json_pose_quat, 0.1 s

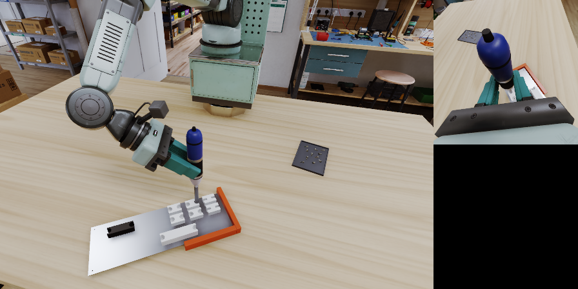R 551 36 904, -20 77 -60, 97 26 0, 32. Camera 897 161 1247, -77 -16 -61, -23 97 3
{"arm": {"position": [0.551, 0.036, 0.904], "rotation": [0.353, -0.546, -0.709, -0.272], "gripper": 0.032}}

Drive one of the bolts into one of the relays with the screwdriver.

{"arm": {"position": [0.551, 0.036, 0.900], "rotation": [0.353, -0.547, -0.709, -0.271], "gripper": 0.000}}
